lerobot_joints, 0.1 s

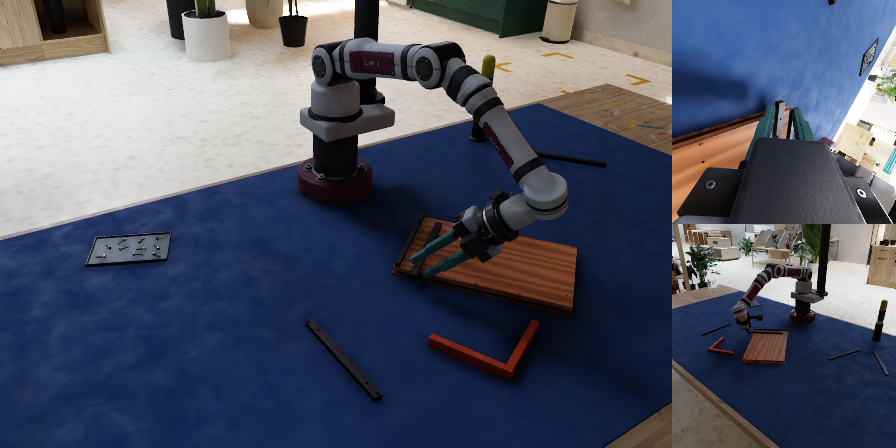R joints -5 71 54 -62 116 25, 402 -63 50, -56 -43 -71, -56 -43 71, 24. Camera 1036 -634 653, -72 45 -53, 52 85 1
{"j1.pos": -4.6, "j2.pos": 71.0, "j3.pos": 54.3, "j4.pos": -61.6, "j5.pos": 115.6, "j6.pos": 24.8, "grip.pos": 30}

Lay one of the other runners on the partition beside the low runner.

{"j1.pos": -4.1, "j2.pos": 60.7, "j3.pos": 70.5, "j4.pos": -49.2, "j5.pos": 97.1, "j6.pos": 35.4, "grip.pos": 30}
